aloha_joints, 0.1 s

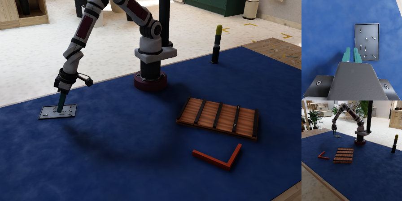R joints 72 43 99 -42 32 68, 87 -478 60, -17 -31 -94, -86 50 0, 10. Camera 1036 -634 653, -72 45 -53, 52 85 1
[1.260, 0.747, 1.730, -0.736, 0.562, 1.195, 0.13]

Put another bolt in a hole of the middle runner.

[1.330, 0.787, 1.689, -0.909, 0.530, 1.331, 0.13]
